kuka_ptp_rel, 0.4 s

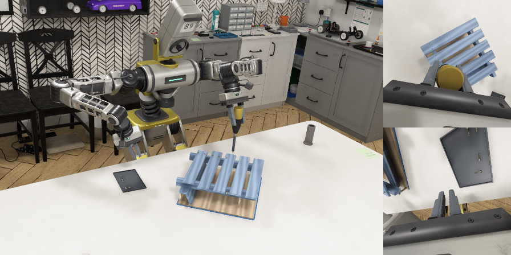R joints 47 92 -52 119 -69 73 45, 328 -320 99, 2 41 -91, -36 -85 -39, 10. L joints 108 13 -86 79 -98 90 -115, 544 13 268, 43 0 -90, -2 -100 -1, 36. Torso joints 316. Base. Camera 1645 -1066 944, -72 55 -42, 58 81 7

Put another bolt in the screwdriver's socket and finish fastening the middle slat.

R: PTP_REL {A1 -0.92, A2 -1.06, A3 2.04, A4 3.51, A5 -11.90, A6 6.20, A7 46.27}
R: GRIP(9.3)
L: PTP_REL {A1 -1.05, A2 0.50, A3 -0.85, A4 0.50, A5 -1.02, A6 -0.96, A7 0.42}
L: GRIP(26.3)
